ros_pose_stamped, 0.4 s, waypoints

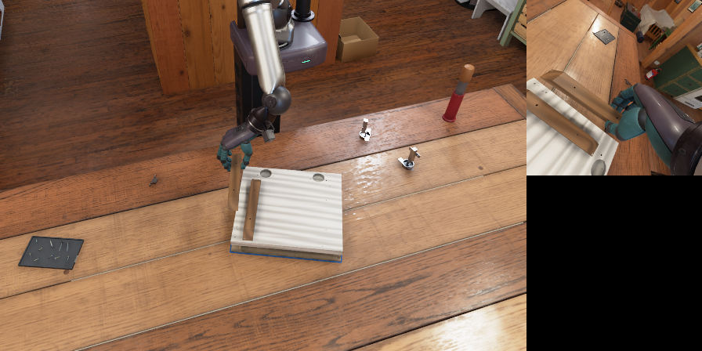R 478 -245 134, 8 -1 -100, -25 -97 -1, 23, tips 15 30 124, 21 68 126, 4 67 125, -13 66 121, -27 65 109. Base. Camera 1367 -459 1087, -64 21 -74, 30 95 1
pose: {position: {x: 0.4782, y: -0.2445, z: 0.1343}, orientation: {x: -0.991, y: 0.124, z: -0.042, w: 0.001}}
gripper: {position: 0.0225}
thumb: {thumb_x: 0.0154, thumb_y: 0.0299, thumb_z: 0.1236}
index: {index_x: 0.0212, index_y: 0.0678, index_z: 0.1256}
middle: {middle_x: 0.0042, middle_y: 0.0669, middle_z: 0.1249}
ring: {ring_x: -0.0127, ring_y: 0.0658, ring_z: 0.1213}
little: {little_x: -0.0274, little_y: 0.0650, little_z: 0.1094}
base: {forward: 0.0000, left: 0.0000, turn_left: 0.000}

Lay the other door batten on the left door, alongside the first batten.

pose: {position: {x: 0.4627, y: -0.2120, z: 0.1062}, orientation: {x: -0.988, y: 0.154, z: -0.010, w: -0.004}}
gripper: {position: 0.0079}
thumb: {thumb_x: 0.0154, thumb_y: 0.0479, thumb_z: 0.1177}
index: {index_x: 0.0209, index_y: 0.0578, index_z: 0.1231}
middle: {middle_x: 0.0047, middle_y: 0.0615, middle_z: 0.1230}
ring: {ring_x: -0.0125, ring_y: 0.0631, ring_z: 0.1205}
little: {little_x: -0.0274, little_y: 0.0649, little_z: 0.1094}
base: {forward: 0.0002, left: -0.0002, turn_left: 0.000}
